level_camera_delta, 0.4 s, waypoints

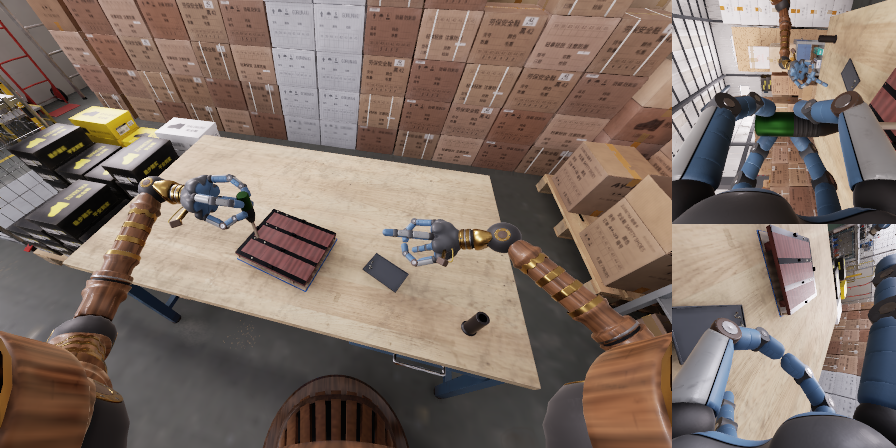R 214 662 471, -83 48 29, 8 -41 91, 2, tips 0 -13 157, 134 0 168, 0 9 154, -134 0 167. L -267 504 495, 98 2 -18, -15 69 -71, 39, tips 0 31 176, 30 2 177, -1 -28 176, -28 -2 176. Base. Head 0 50. Camera 835, 0 77 64, 100 0 0

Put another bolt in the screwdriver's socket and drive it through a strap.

R469553516508476443515t500493506i512500490m500508509r488500491 L554428505500500499485t497480489i469480479m519531480r530519481 B500500500 E499501
